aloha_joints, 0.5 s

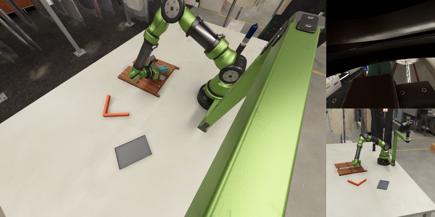R joints -9 56 23 99 -100 126 -55, 331 -1 46, -25 -91 -34, 96 -27 0, 6. Camera 19 448 528, 28 -38 -88, -80 -59 0
[-0.162, 0.974, 0.401, 1.734, -1.748, 2.193, -0.964, 0.06]

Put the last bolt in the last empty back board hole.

[-0.163, 0.976, 0.424, 1.773, -1.729, 2.185, -0.911, 0.00]
